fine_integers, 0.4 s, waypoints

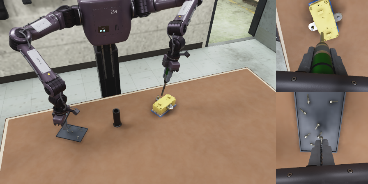R 479 -353 809, -3 -5 -100, 90 -44 0, 2. L 458 238 988, -1 -20 -98, 100 0 -1, 29. Base. Camera 1359 -214 1736, -72 23 -65, 31 95 -1
47948,-35345,80892,26380,16538,-749,182,45798,23772,98784,21196,21185,-2188,2939,0,0,0

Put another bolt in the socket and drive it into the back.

46602,-26502,81892,26007,18087,-141,15,45233,23325,98384,19605,19557,-4834,0,0,24,-1
